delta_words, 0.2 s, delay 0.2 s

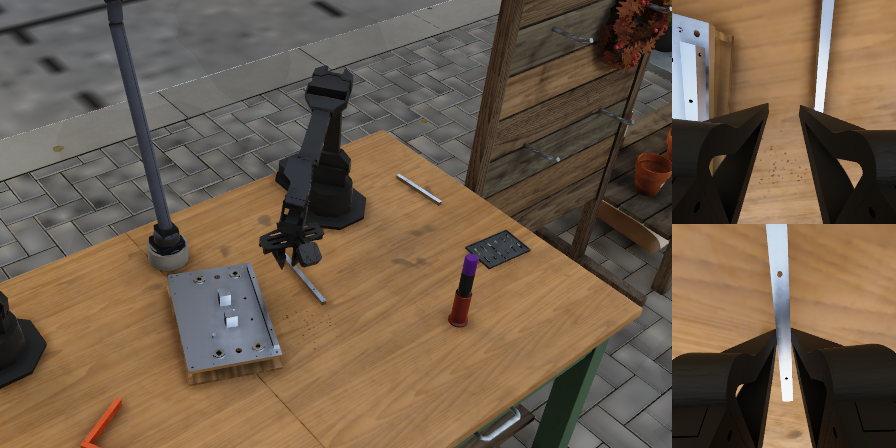R -655 1367 1009, -1 100 -1, 54 1 84, 11. L -24 1362 1526, -6 100 8, 89 2 46, 28. Camera 2194, 4 63 78, 100 -7 0

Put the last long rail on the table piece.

R right 71 up 6 away 29 cw 12 close 10 L right 22 down 16 away 36 tipaway 7 ccw 4 tipleft 3 open 4
